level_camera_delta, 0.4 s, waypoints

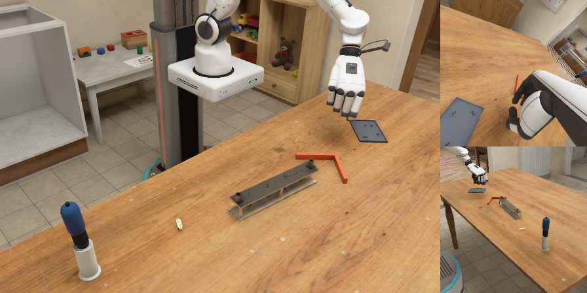R 427 619 1133, 1 100 5, -19 5 -98, 0, tips 24 51 155, 26 83 156, 9 62 105, -14 57 94, -31 55 84. Base. Camera 717, 1 55 84, 100 -1 0

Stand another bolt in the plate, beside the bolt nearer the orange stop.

R538507549492548491499t500500500i500500500m500500500r500500500l500500500 B500500500
